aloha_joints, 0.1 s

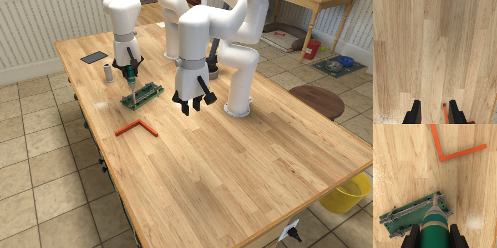R joints 21 30 31 83 -15 71 -34, 488 95 210, -1 0 -100, 100 -4 -1, 37. L joints -32 -15 7 125 2 69 67, 423 501 269, 0 0 -100, 100 7 0, 34. Camera 769 1074 771, -38 -65 -66, -87 50 0
[-0.567, -0.260, 0.115, 2.190, 0.032, 1.207, 1.174, 0.39, 0.373, 0.531, 0.542, 1.450, -0.268, 1.239, -0.592, 0.41]

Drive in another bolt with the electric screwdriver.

[-0.567, -0.260, 0.115, 2.190, 0.032, 1.207, 1.174, 0.39, 0.379, 0.527, 0.541, 1.431, -0.269, 1.264, -0.592, 0.00]
